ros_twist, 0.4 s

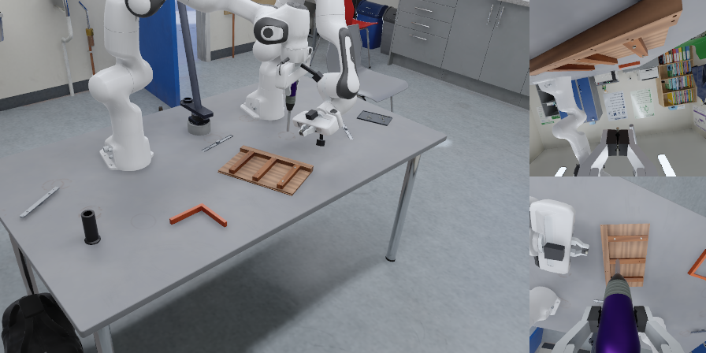R 485 55 340, 1 1 -100, 34 -94 -1, 35. L 466 158 133, 1 -96 -29, 98 -5 19, 2. Camera 1582 -1088 986, -61 58 -54, 67 74 4

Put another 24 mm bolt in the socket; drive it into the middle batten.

right_twist: {linear: {x: 0.000, y: 0.000, z: 0.000}, angular: {x: 0.00, y: 0.00, z: 0.00}}
right_gripper: {position: 0.000}
left_twist: {linear: {x: 0.018, y: -0.172, z: 0.003}, angular: {x: -0.40, y: 0.38, z: 0.03}}
left_gripper: {position: 0.000}
